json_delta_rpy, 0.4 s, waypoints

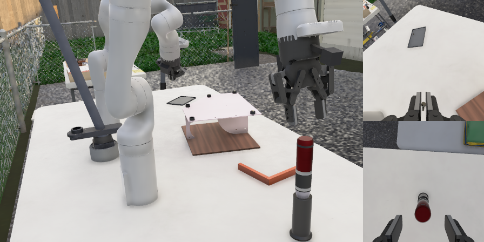R 351 -638 286, 2 -23 -97, -100 -6 0, 60. L 320 182 220, 20 66 -72, 72 -60 -35, 6. Camera -79 -1207 510, 28 91 -32, 95 -31 -6

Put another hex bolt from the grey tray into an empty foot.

{"right": {"position": {"x": 0.1, "y": 0.1, "z": -0.1}}, "left": {"position": {"x": -40.2, "y": -111.7, "z": -1.9}, "rotation": {"roll": 8.1, "pitch": -17.6, "yaw": -17.2}, "grip": 0.00}}
